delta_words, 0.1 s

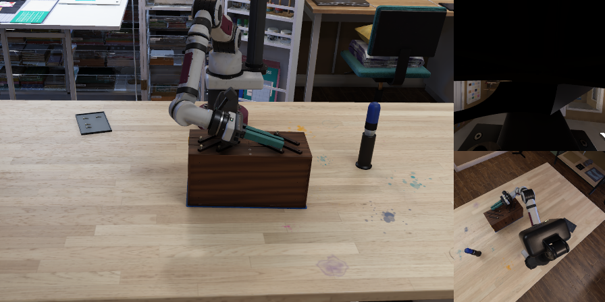R 154 626 1208, 96 28 -4, 6 -4 100, 6. Camera 808, 2 48 88, 100 -4 0

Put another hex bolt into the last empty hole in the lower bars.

R left 1 down 2 close 6
